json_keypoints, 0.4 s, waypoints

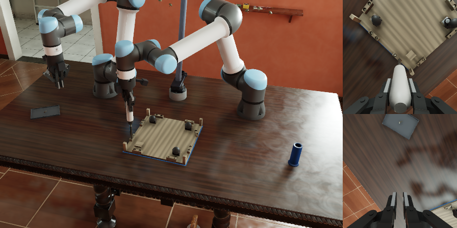R 465 -449 276, 0 0 -100, -87 50 0, 11. L 469 -116 210, 0 1 -100, 75 66 0, 29. Camera 1724 401 1075, -80 -20 -56, -25 97 1
{"right": {"points": [464.7, -448.6, 396.3, 478.7, -456.6, 276.3, 451.6, -441.0, 276.2]}, "left": {"points": [468.7, -116.9, 330.1, 487.2, -99.6, 210.2, 450.0, -132.3, 210.0]}}

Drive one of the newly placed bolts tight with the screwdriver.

{"right": {"points": [464.6, -448.6, 396.4, 478.6, -456.7, 276.5, 451.6, -441.1, 276.3]}, "left": {"points": [469.1, -116.0, 334.7, 476.4, -109.3, 214.6, 461.2, -122.7, 214.7]}}
